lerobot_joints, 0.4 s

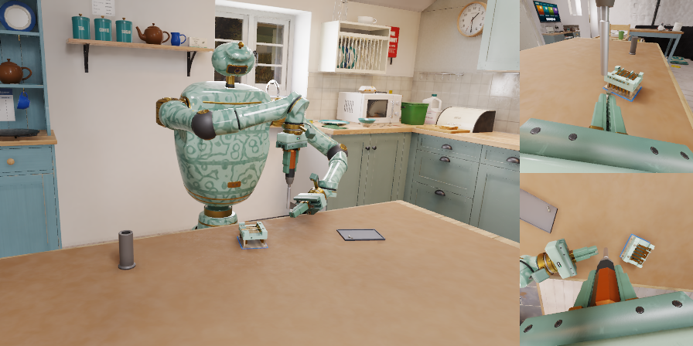R joints 97 2 -74 76 134 -134 104, 499 34 248, -2 -1 -100, 33 -94 1, 29. L joints 49 49 -71 101 146 -23 82, 486 72 82, 31 -92 -26, -94 -26 -21, 3. Torso joints 277. Base. Camera 1618 -724 549, -84 48 -23, 49 87 4
{"right_j1.pos": 97.2, "right_j2.pos": 1.8, "right_j3.pos": -74.0, "right_j4.pos": 76.4, "right_j5.pos": 134.2, "right_j6.pos": -133.9, "right_j7.pos": 104.1, "right_grip.pos": 26, "left_j1.pos": 48.8, "left_j2.pos": 49.3, "left_j3.pos": -71.3, "left_j4.pos": 101.1, "left_j5.pos": 145.7, "left_j6.pos": -22.7, "left_j7.pos": 82.2, "left_grip.pos": 3, "t1.pos": 276.6, "forward.pos": 0.0, "left.pos": 0.0, "turn_left.pos": 0.0}

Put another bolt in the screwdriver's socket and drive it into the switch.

{"right_j1.pos": 97.1, "right_j2.pos": 1.8, "right_j3.pos": -74.1, "right_j4.pos": 76.4, "right_j5.pos": 134.2, "right_j6.pos": -133.9, "right_j7.pos": 104.1, "right_grip.pos": 17, "left_j1.pos": 44.3, "left_j2.pos": 44.0, "left_j3.pos": -66.3, "left_j4.pos": 98.7, "left_j5.pos": 142.0, "left_j6.pos": -23.3, "left_j7.pos": 94.9, "left_grip.pos": 4, "t1.pos": 277.2, "forward.pos": 0.0, "left.pos": 0.0, "turn_left.pos": 0.0}
